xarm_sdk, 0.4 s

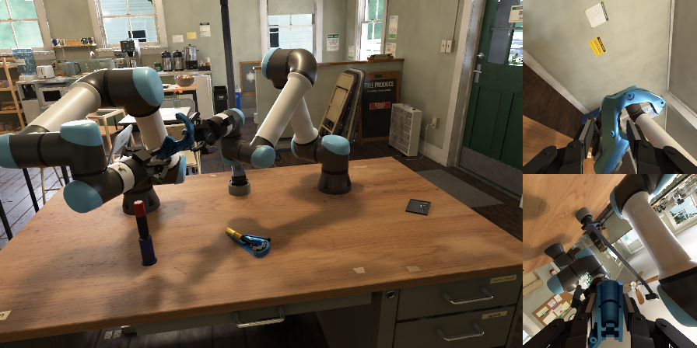R 472 -249 342, -87 49 -1, -40 -70 59, 35. L 452 -151 383, 87 -49 0, -22 -38 90, 46. Camera 1472 -83 659, -92 12 -37, 14 99 -4
right.set_servo_cartesian([471.7, -248.5, 342.3, 90.7, 53.7, -119.1])
right.set_gripper_position(345)
left.set_servo_cartesian([451.9, -151.2, 382.5, 89.7, -25.8, 60.6])
left.set_gripper_position(459)

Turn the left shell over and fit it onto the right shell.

right.set_servo_cartesian([471.7, -248.4, 342.7, 90.7, 53.8, -119.0])
right.set_gripper_position(249)
left.set_servo_cartesian([470.8, -161.9, 382.6, 89.3, -26.3, 60.8])
